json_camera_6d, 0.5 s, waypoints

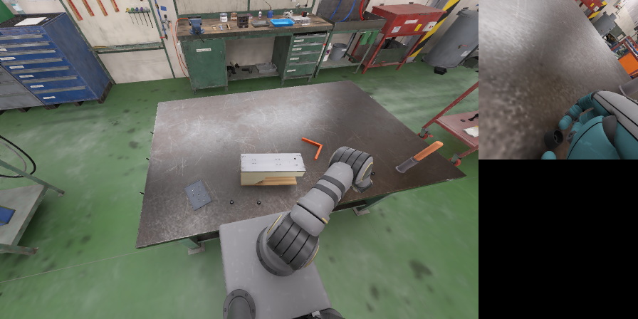R 583 147 872, 0 59 81, 74 -54 40, 19, tips 14 17 90, 14 62 92, 5 36 63. Base. Camera 1551, 0 -59 -80
{"arm": {"position": [0.583, 0.147, 0.872], "rotation": [-0.667, -0.603, 0.437, 0.745, -0.538, 0.395], "gripper": 0.019, "thumb": [0.014, 0.017, 0.090], "index": [0.014, 0.062, 0.092], "middle": [0.005, 0.036, 0.063]}, "base": [0.000, 0.000, 0.000]}

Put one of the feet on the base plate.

{"arm": {"position": [0.583, 0.150, 0.875], "rotation": [-0.668, -0.603, 0.437, 0.745, -0.538, 0.395], "gripper": 0.019, "thumb": [0.014, 0.017, 0.090], "index": [0.014, 0.062, 0.092], "middle": [0.005, 0.036, 0.062]}, "base": [0.000, 0.000, 0.000]}
